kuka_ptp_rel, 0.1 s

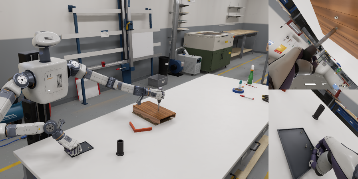R joints 28 56 -49 116 41 -52 33, 498 -201 -1, 2 10 -99, 93 37 5, 0, tips 18 40 104, 19 54 106, 7 44 70, -10 40 62, -21 40 56. L joints 49 48 -45 78 -13 -65 -17, 694 561 190, 13 99 -10, -97 15 19, 0, tips 35 -64 103, 20 -39 66, 5 -37 67, -9 -31 64, -22 -30 63. Torso joints 628. Base. Camera 1391 -1005 815, -50 80 -33, 85 53 3

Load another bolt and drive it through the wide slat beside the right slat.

R: PTP_REL {A1 0.03, A2 -0.18, A3 -0.06, A4 -0.23, A5 -0.04, A6 0.06, A7 -0.09}
R: SET_index({index_x -0.1, index_y -1.3, index_z 0.8})
R: SET_middle({middle_x 0.0, middle_y 0.1, middle_z -1.8})
R: SET_ring({ring_x 0.0, ring_y 0.0, ring_z -1.4})
L: PTP_REL {A1 0.02, A2 -0.04, A3 -0.01, A4 -0.05, A5 -0.02, A6 0.01, A7 -0.01}
